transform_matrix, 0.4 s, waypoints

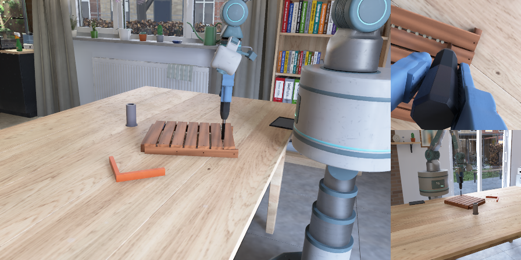R 368 172 182, 2 1 -100, -39 92 1, 29. Base. Camera 65 1122 405, 37 -87 -32, -92 -40 3
matrix: -0.921 -0.388 0.019 0.368 -0.388 0.922 0.014 0.172 -0.023 0.005 -1.000 0.182; gripper: 0.029
base: 0.000 0.000 0.000

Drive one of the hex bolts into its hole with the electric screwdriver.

matrix: -0.966 -0.257 0.019 0.371 -0.256 0.967 0.006 0.173 -0.020 0.001 -1.000 0.183; gripper: 0.000
